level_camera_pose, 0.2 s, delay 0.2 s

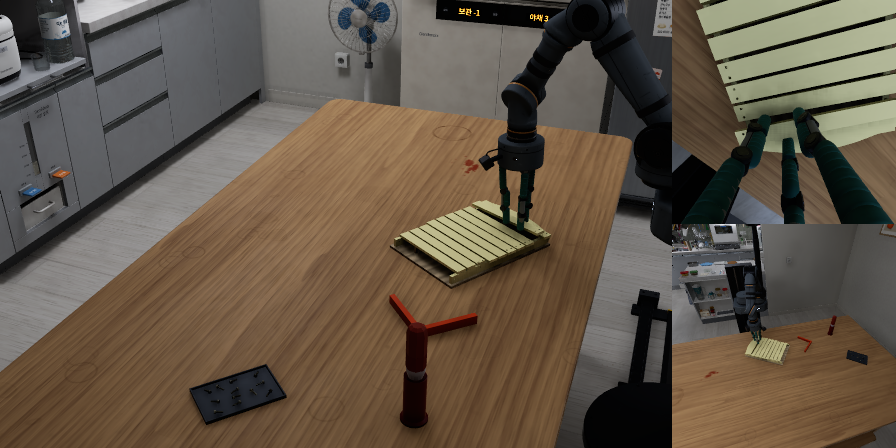R 402 889 1587, 4 100 -6, -90 6 44, 35. Base. Camera 945, -1 49 87, 100 2 0
R600722647504600494410506544035 B500500500

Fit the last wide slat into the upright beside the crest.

R600724647503600495410506544031
